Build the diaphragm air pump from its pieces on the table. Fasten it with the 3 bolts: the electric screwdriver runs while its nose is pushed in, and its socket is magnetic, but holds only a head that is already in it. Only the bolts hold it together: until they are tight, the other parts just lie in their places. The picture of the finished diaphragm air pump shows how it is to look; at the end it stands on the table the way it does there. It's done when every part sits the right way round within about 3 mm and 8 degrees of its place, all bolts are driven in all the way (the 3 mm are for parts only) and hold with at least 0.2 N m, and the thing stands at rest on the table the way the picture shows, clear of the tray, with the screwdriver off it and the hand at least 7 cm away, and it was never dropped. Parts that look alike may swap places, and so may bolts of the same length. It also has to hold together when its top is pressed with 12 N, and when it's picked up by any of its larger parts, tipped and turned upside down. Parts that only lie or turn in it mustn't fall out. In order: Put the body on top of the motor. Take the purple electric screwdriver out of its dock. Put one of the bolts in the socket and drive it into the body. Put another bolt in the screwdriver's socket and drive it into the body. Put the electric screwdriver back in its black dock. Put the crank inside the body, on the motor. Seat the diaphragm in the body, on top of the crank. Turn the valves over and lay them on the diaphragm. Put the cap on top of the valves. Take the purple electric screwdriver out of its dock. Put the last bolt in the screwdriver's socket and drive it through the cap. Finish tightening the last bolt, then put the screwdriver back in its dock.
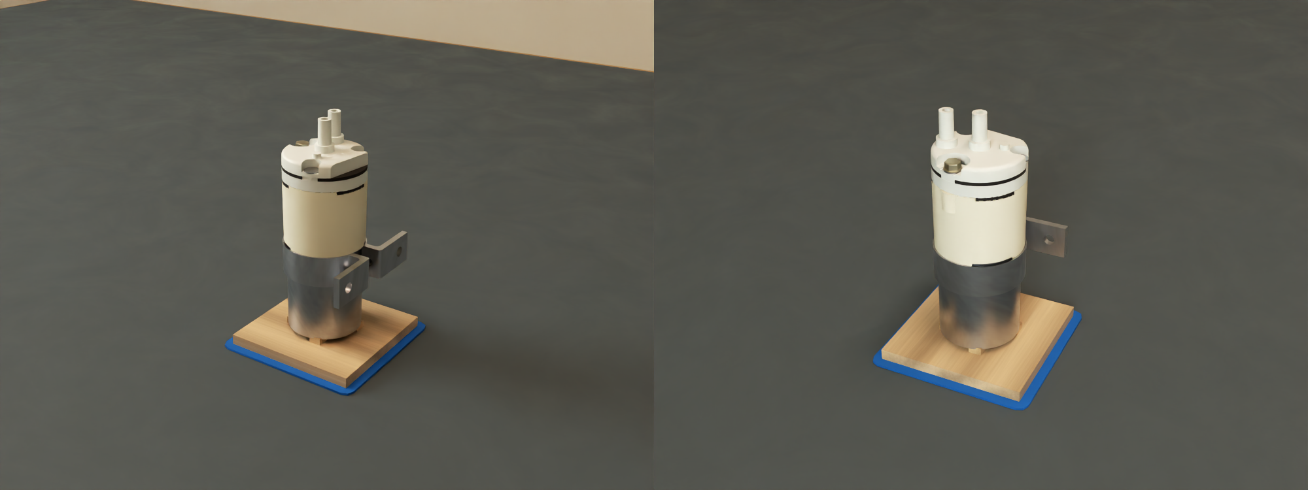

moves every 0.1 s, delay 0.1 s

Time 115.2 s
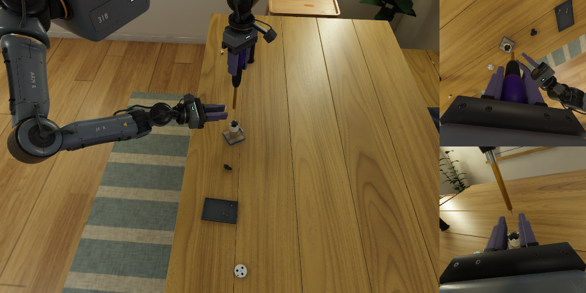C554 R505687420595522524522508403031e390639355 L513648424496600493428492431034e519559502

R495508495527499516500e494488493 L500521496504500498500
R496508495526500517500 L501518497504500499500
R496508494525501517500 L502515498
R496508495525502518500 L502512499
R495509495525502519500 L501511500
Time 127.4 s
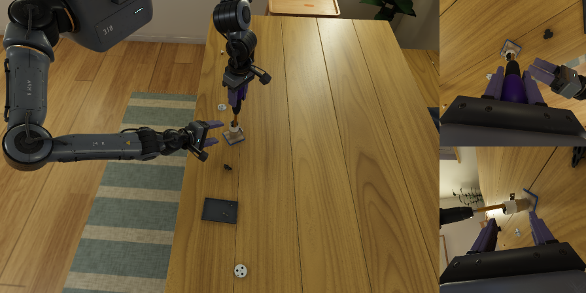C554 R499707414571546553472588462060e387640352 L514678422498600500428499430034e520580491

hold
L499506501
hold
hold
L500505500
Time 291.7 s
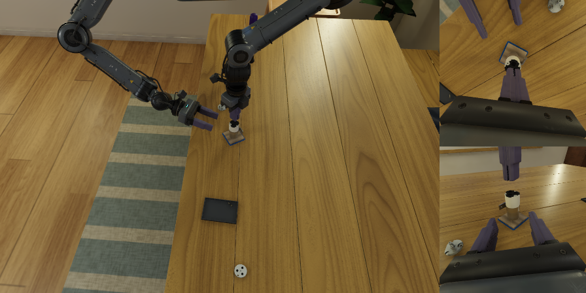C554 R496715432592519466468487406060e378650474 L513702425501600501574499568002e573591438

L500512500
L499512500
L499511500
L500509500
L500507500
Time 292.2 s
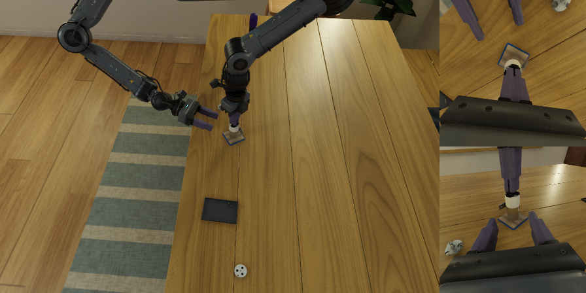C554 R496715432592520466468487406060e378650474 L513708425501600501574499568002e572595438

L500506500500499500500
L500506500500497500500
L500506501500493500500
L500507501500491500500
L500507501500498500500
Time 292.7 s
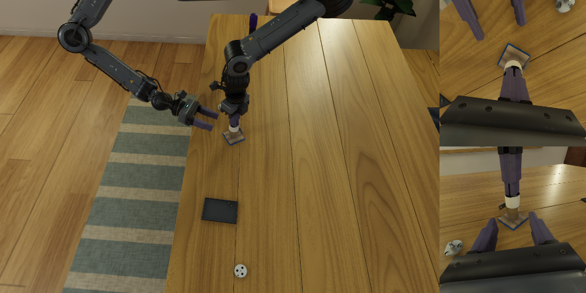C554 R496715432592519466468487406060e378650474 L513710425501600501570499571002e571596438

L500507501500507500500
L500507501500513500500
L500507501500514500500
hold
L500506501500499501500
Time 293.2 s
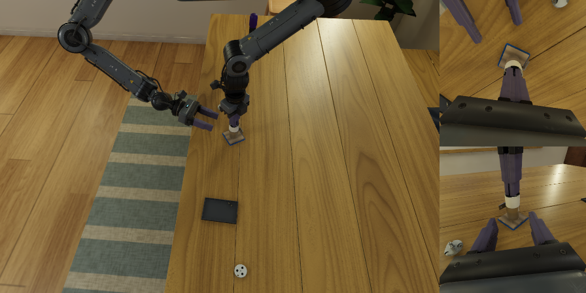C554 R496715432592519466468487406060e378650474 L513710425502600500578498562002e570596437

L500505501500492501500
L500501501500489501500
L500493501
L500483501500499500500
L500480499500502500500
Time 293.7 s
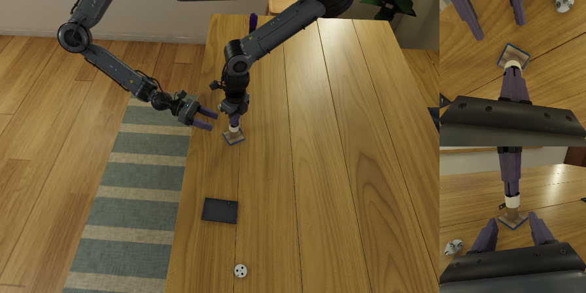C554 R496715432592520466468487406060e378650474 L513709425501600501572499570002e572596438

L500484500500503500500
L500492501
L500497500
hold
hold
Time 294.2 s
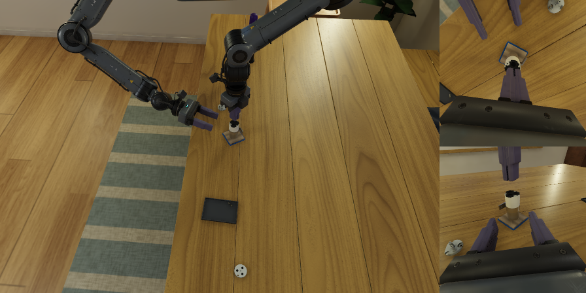C554 R496715432592519466468487406060e378650474 L513702425501600500574499568002e573591438

Le510519501
hold
hold
hold
L500501500
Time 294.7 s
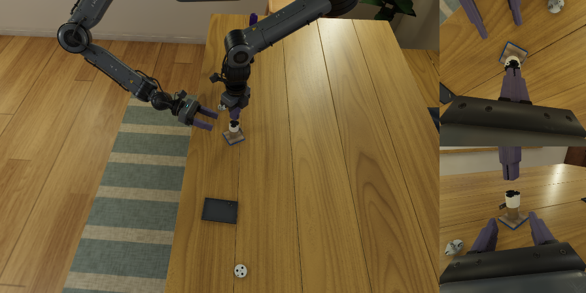C554 R496715432592520466468487406060e378650474 L513702425501600500574499568002e576596439

hold
hold
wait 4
L500502500
L500505500
L500509500
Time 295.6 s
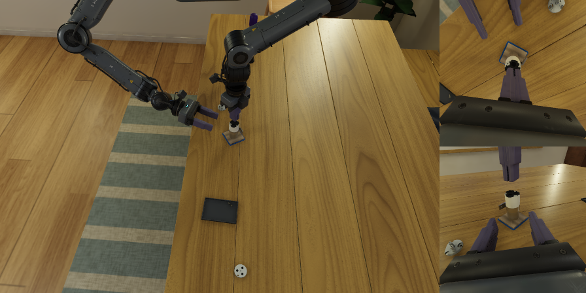C554 R496715432592519466468487406060e378650474 L513702425501600500574499568002e575596439

L500511500
L500512500
L500511500
L500510500
L501508499
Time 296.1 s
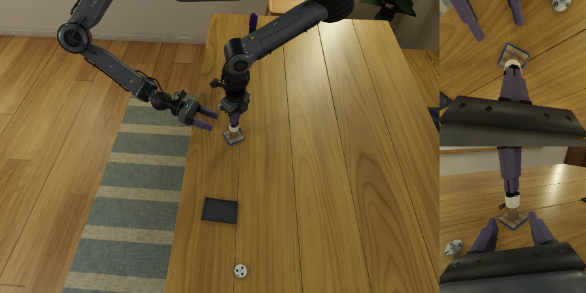C554 R496715432592520466468487406060e378650474 L513708425501600500574499568002e574600438

L501506499
L500506500500501500500
L500507500500504500500
L500508500500507500500
L500508500500507501500
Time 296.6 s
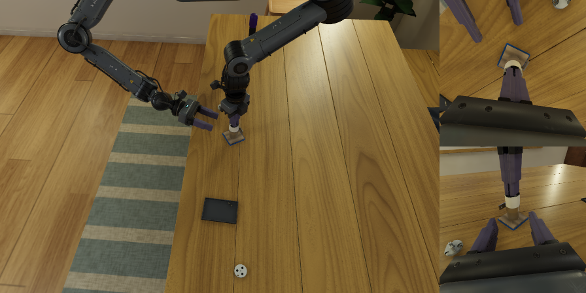C554 R496715432592519466468487406060e378650474 L513710425501600501576499565002e574601438

L500508500500505501500
L500508500500497500500
L500508500500489500500
L500508500500486501500
L500508501500487501500
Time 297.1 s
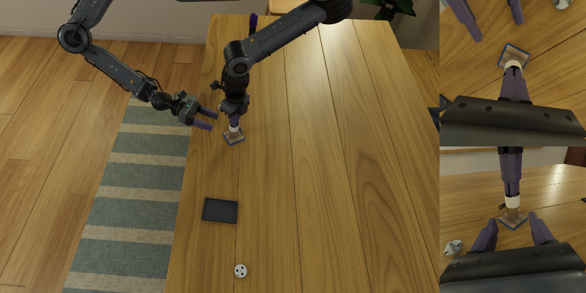C554 R496715432592519466468487406060e378650474 L513710425501600501573499569002e574601438

L500508501500495500500
L500508501500505500500
L500505501500510501500
L500502501500511501500
L500493501
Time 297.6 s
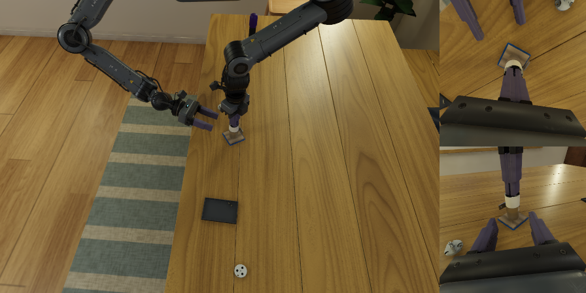C554 R496715432592519466468487406060e378650474 L513710425501600501574499567002e574601438

L500484501500500500500
L500481500500497500500
L500485500500497500500
L500491500
hold
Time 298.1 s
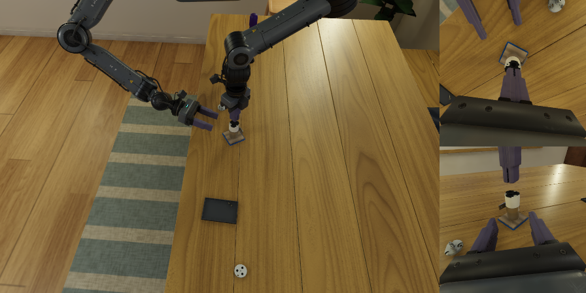C554 R496715432592519466468487406060e378650474 L513702425501600500574499567002e576597439

hold
hold
Le508517502
hold
hold
hold
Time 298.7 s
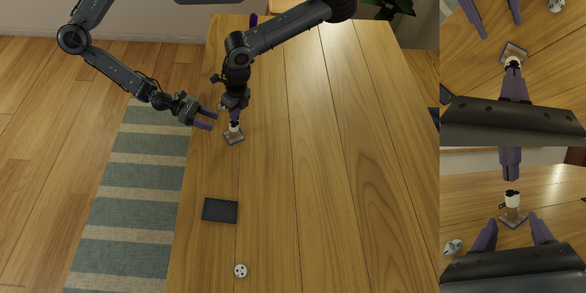C554 R496715432592520466468487406060e377652474 L514702426501600501574499567002e578601439

hold
hold
L500500500
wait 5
L500502500
L500505500
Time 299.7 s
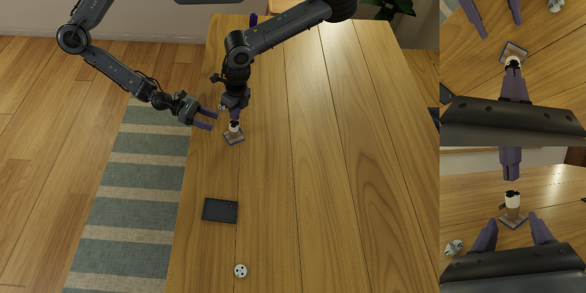C554 R496715432592519466468487406060e377651474 L513702425501600501574499567002e578600439

L500508500
L500511500
L500512500
L500512500
L500510500
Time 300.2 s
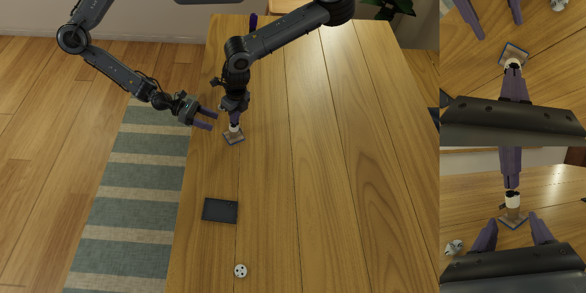C554 R496715432592520466468487406060e377651474 L513707425501600501574499567002e577603439

L500507500
L500506500
L500506500
L500507501500497500500
L500508501500493501500
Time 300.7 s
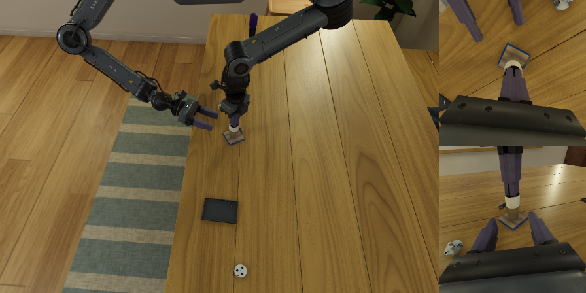C554 R496715432592519466468487406060e377651474 L513710425501600501574499567002e576605439

L500509501500493501500
L500509501500494500500
L500509501500501500500
L500509501500509500500
L500509501500514501500
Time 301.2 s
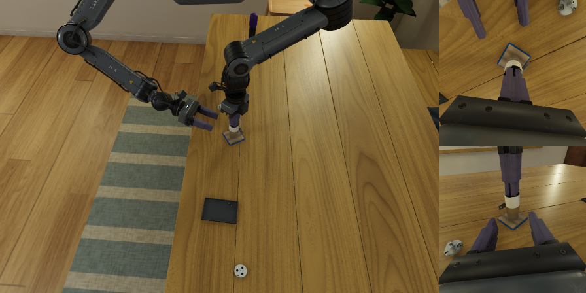C554 R496715432592519466468487406060e377651474 L513710425501600500569499572002e576606439

L501509501500514501500
L501509501500506500500
L501509501500496500500
L501506501500490501500
L501502501500489501500
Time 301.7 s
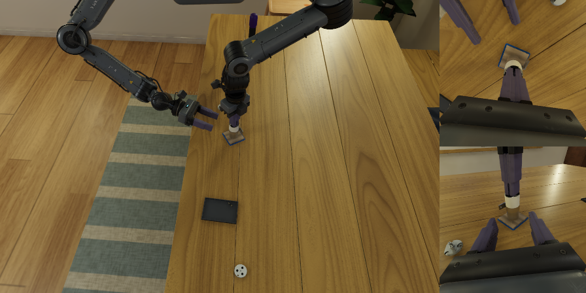C554 R496715432592519466468487406060e377652474 L513710425501600500578499563002e576605439

L500494502
L500484501501500500500
L500480499500502500500
L500484500500502500500
L500491501500502500500
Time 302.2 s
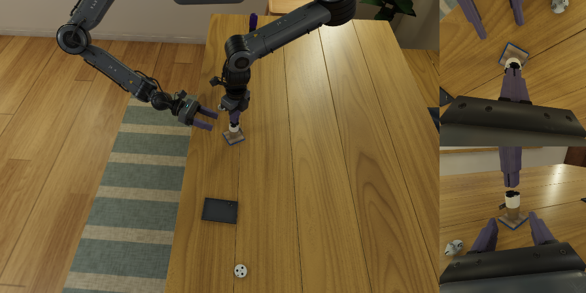C554 R496715432592519466468487406060e377651474 L513704425500600500573499569002e578602439

hold
hold
hold
Le505517501
hold
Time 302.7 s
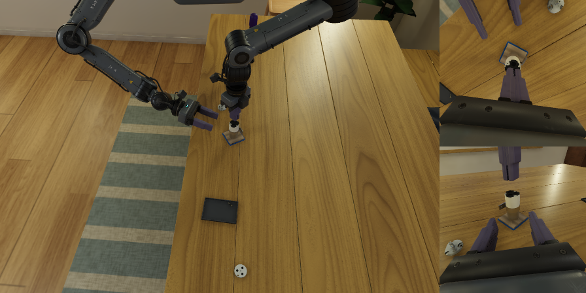C554 R496715432592519466468487406060e377651474 L513702425500600500574499567002e578601439

hold
hold
hold
hold
hold
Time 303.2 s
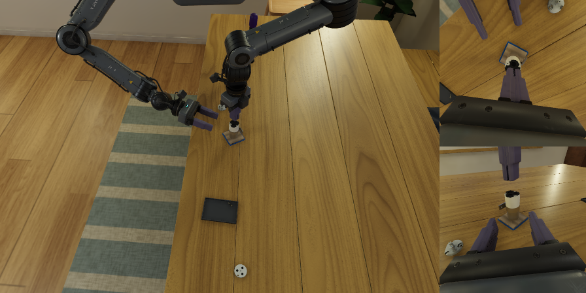C554 R496715432592519466468487406060e377652474 L513702425500600500574499567002e580605440

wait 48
L501501500500501500540
L501503500500507500540
L500506500500514500540
L499507499500516499540
L500507500500516499531
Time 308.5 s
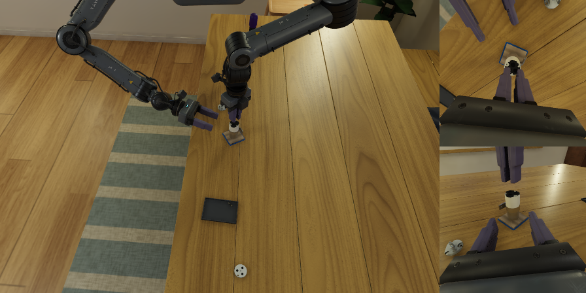C554 R496715432592519466468487406060e377652474 L513703425500600500581500559019e579605440

L500507500500516500500
L500506500500515500500
L500504500500509500500
hold
hold
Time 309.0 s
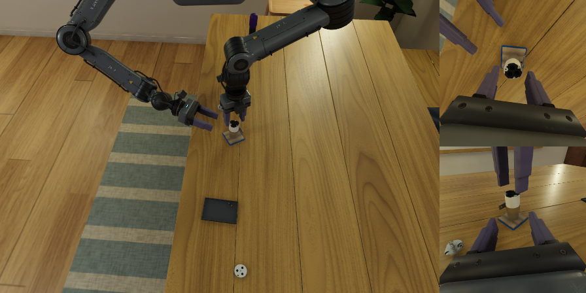C554 R496715432592519466468487406060e377652474 L513707425501600500593499535050e578606439

hold
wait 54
L500502500500500500503
L500507500
L500510500
L500510500
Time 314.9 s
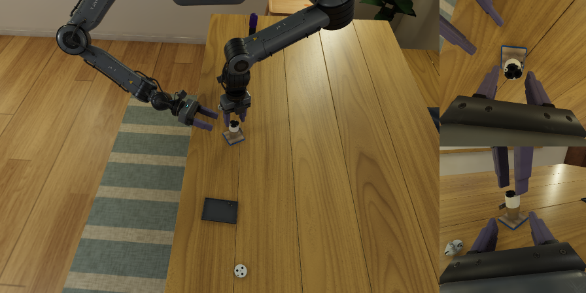C554 R496715432592519466468487406060e377652474 L514708425501600500593499536050e577606439

L500508499500500500495
hold
L500501500
L500500501500500500505
hold
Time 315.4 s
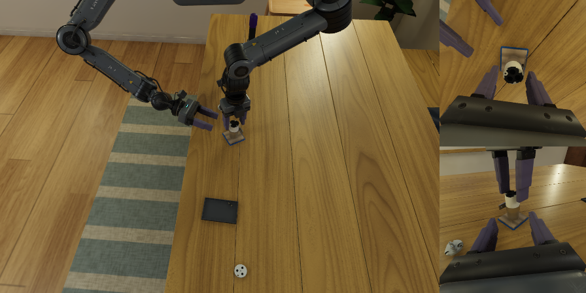C554 R496715432592519466468487406060e377652474 L513711425501600500593499536053e577608439

hold
hold
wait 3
L500500500500500500496e502504501
hold
hold
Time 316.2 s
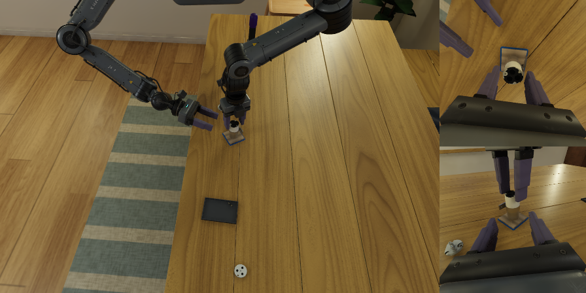C554 R496715432592519466468487406060e377652474 L513711425501600500593499536048e577609439

hold
hold
L500500499500500500496
hold
L500500500500500500496
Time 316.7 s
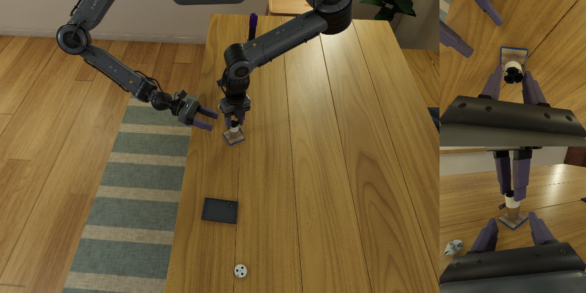C554 R496715432592519466468487406060e377652474 L513711425501600500593499536040e577609439

hold
L500500500500500500496
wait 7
L500500500500500500514
L500500500500500500513
hold
hold
hold
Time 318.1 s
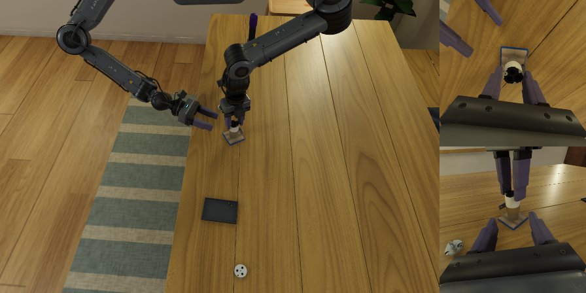C554 R496715432592519466468487406060e377652474 L513711425501600500593499536047e577609439

hold
L500499500
L500493500
L500488500
L500491500
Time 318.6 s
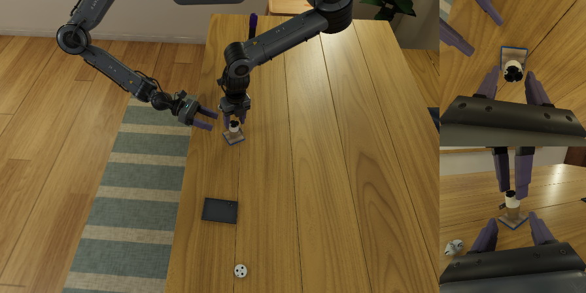C554 R496715432592519466468487406060e377652474 L513709425501600500593499536050e577609439

hold
hold
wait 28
L501500500500500500460
L502500501500500500460
L504500501500500500460
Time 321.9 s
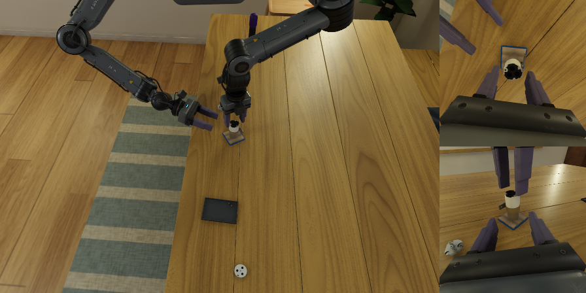C554 R496715432592519466468487406060e377652474 L514708425501600500593499536050e578607439

L507501502500500500460
L508501502500500500470
L506501502
L504501501
hold
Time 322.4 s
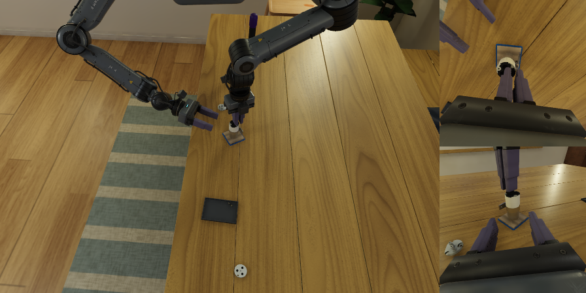C554 R496715432592519466468487406060e377652474 L517708426501600500593499536004e581607440

L500501500
L500501500
L500501500
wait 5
L500501500
L500502500
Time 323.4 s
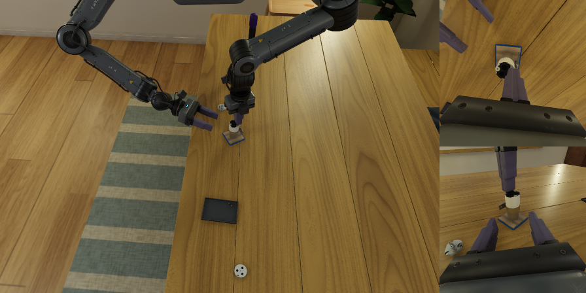C554 R496715432592519466468487406060e377652474 L517709426501600500593499536000e581608440

L500502500500500501500
L500502499
L500502499
L500501500
hold
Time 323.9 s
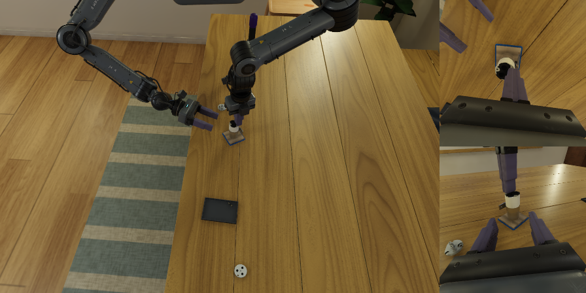C554 R496715432592519466468487406060e377652474 L517710426500600500593500536000e582608440

hold
Le503510502
hold
L500501500
L500502500
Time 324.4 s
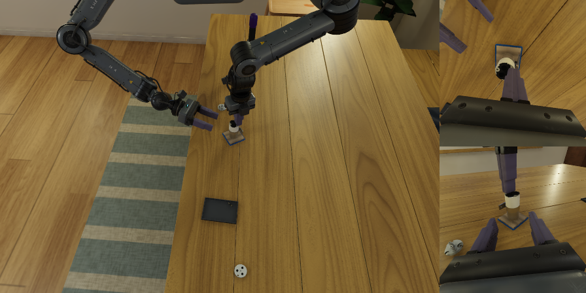C554 R496715432592520466468487406060e377651474 L517710426500600500593500536000e583611441

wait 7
L500502499
L499502499
hold
L499502498
hold
hold
L498502498
L498502497
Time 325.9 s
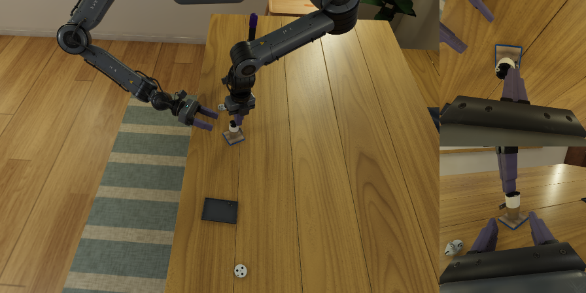C554 R496715432592519466468487406060e377651474 L517710426500600501593499535000e582611441

hold
hold
L498502497
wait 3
Le501507501
hold
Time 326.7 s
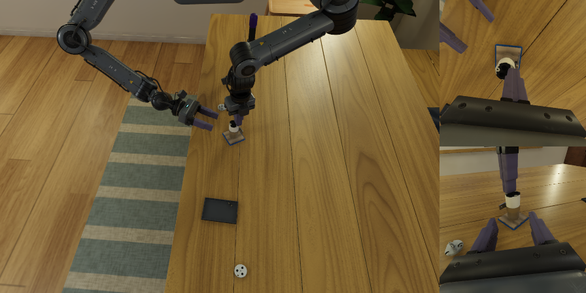C554 R496715432592519466468487406060e377651474 L517710426501600501594499535000e582611441

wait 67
L499502497
hold
L500502497
hold
L501502497
hold
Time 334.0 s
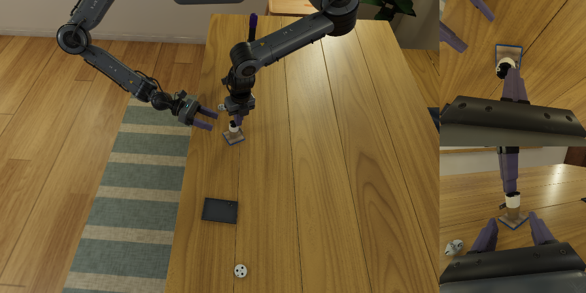C554 R496715432592519466468487406060e377651474 L517710426500600501594499535000e582612441

L502502497
hold
L503502498
L503502499
hold
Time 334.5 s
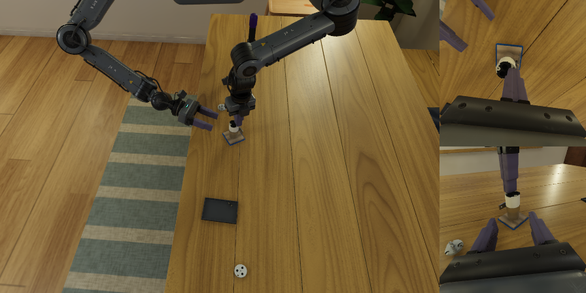C554 R496715432592520466468487406060e377651474 L517710425500600501594500535000e583612441

L503502500
hold
hold
hold
hold
hold
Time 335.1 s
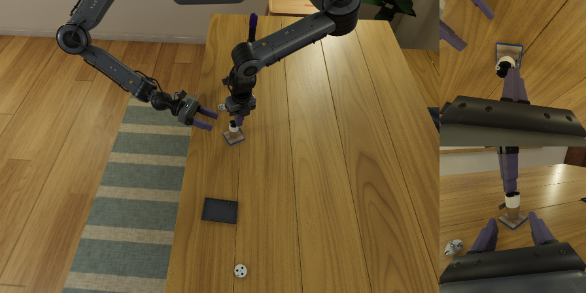C554 R496715432592520466468487406060e377651474 L517710425499600501593500536000e584612441

hold
hold
hold
hold
hold
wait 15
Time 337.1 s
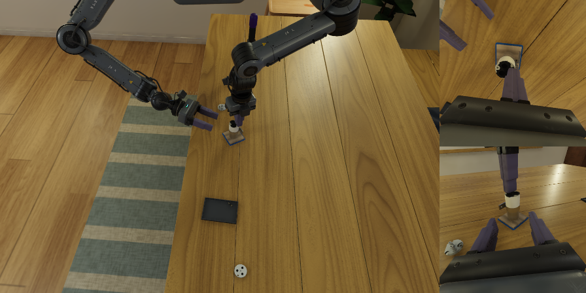C554 R496715432592520466468487406060e377651474 L518710425499600500593500536000e584612441

hold
hold
hold
hold
hold
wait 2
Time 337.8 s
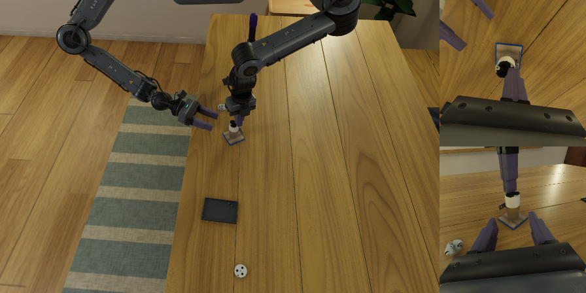C554 R496715432592520466468487406060e377651474 L518710425499600500593500536000e584612441

hold
L502501501
hold
L503501502
hold
L502501502
L501501502
hold
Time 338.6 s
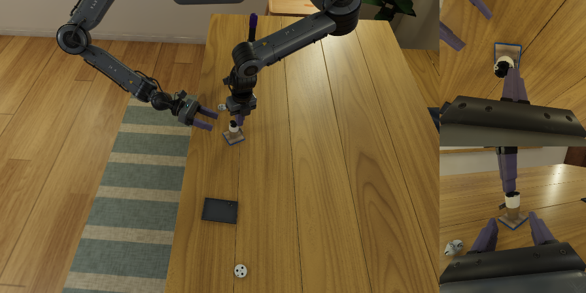C554 R496715432592519466468487406060e377651474 L518710425500600500593500536000e584612442

L500501502
L500501503
hold
hold
L499501502
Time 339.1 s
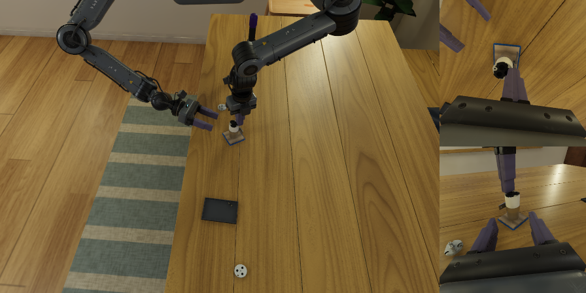C554 R496715432592519466468487406060e377651474 L518710426500600500593500536000e584612442

hold
hold
hold
Le501507501
hold
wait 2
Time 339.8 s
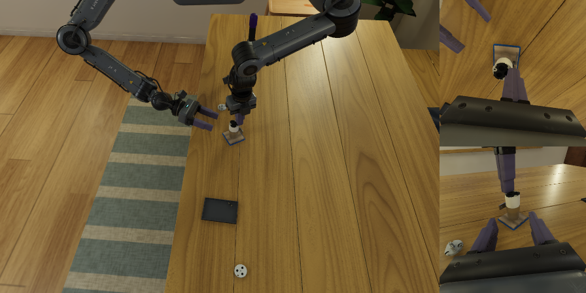C554 R496715432592519466468487406060e377652474 L518710426500600500593500536000e584614442

L500501500
hold
hold
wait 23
L500499500
L500497500
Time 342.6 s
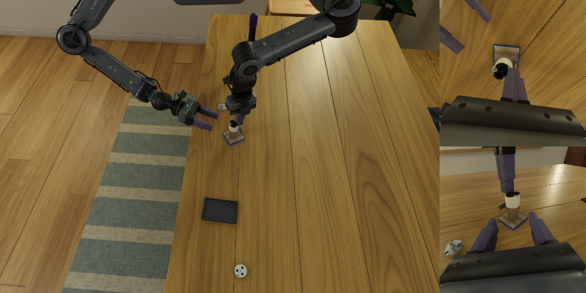C554 R496715432592519466468487406060e377652474 L518710426500600500593500536000e584614442

L499495500
L498493499
L495492498
L493491498
L491490498500500499500
